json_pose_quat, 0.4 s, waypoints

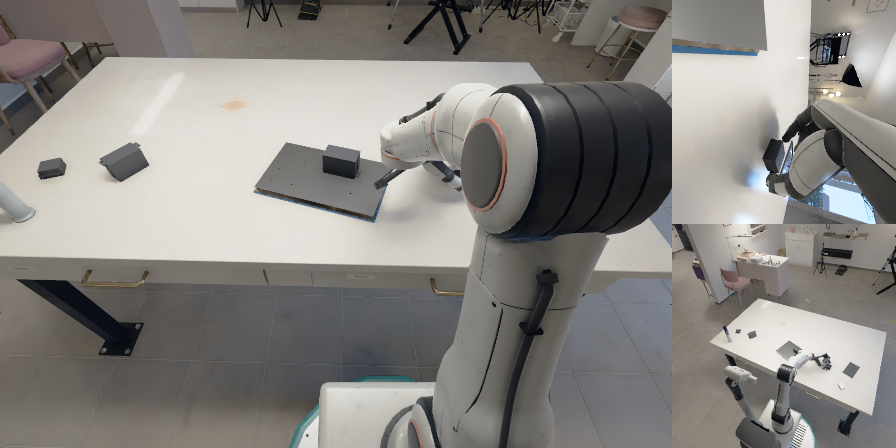R 653 -165 31, -6 -77 -64, 100 -8 0, 44, tips 21 21 176, 21 112 178, 9 61 105, -14 57 93, -30 55 85. Base. Head 0 50. Camera 18 156 592, 64 0 -77, 0 -100 0
{"arm": {"position": [0.653, -0.165, 0.031], "rotation": [0.288, 0.665, 0.614, -0.311], "gripper": 0.044, "thumb": [0.021, 0.021, 0.176], "index": [0.021, 0.112, 0.178], "middle": [0.009, 0.061, 0.105], "ring": [-0.014, 0.057, 0.093], "little": [-0.030, 0.055, 0.085]}, "base": [0.000, 0.000, 0.000], "head": [0.000, 0.874]}

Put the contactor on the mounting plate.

{"arm": {"position": [0.653, -0.167, 0.024], "rotation": [0.289, 0.665, 0.615, -0.311], "index": [0.021, 0.111, 0.178], "little": [-0.029, 0.055, 0.085]}}
